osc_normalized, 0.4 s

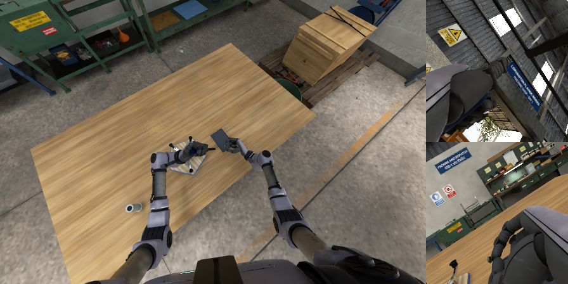R 495 -114 88, 19 94 -29, 97 -14 19, 0, tips 15 40 108, 21 51 109, 5 44 66, -12 41 59, -28 39 54. L 356 7 359, -62 -71 35, -72 33 -61, 0, tips 67 -95 79, 22 -45 77, 5 -43 75, -11 -41 74, -28 -45 74. Base. Camera 215 -7 890, 36 -4 -93, -12 -99 0

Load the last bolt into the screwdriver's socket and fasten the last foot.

[-0.089, 0.079, 0.063, 0.257, -0.111, 0.080, 1.00, 0.000, 0.000, 0.000, 0.000, 0.000, 0.000, 0.000, 0.000, 0.000, 0.000, 0.000, 0.000, 0.000, 0.000, 0.000, 0.000, 0.000, 0.000, 0.000, 0.000, 0.000, 1.00, 0.000, 0.000, 0.000, 0.000, 0.000, 0.000, 0.000, 0.000, 0.000, 0.000, 0.000, 0.000, 0.000, 0.000, 0.000, 0.000, 0.000, 0.000]
